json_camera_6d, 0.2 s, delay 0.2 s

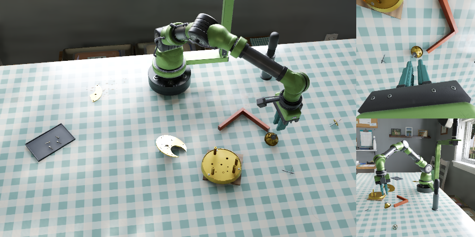R 336 18 1426, -3 55 83, -28 -80 53, 15. Camera 1974, 0 -65 -76
{"arm": {"position": [0.336, 0.018, 1.426], "rotation": [-0.960, 0.216, -0.179, -0.279, -0.804, 0.525], "gripper": 0.015}}

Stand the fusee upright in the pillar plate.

{"arm": {"position": [0.337, 0.028, 1.426], "rotation": [-0.854, 0.451, -0.260, -0.518, -0.784, 0.341], "gripper": 0.015}}
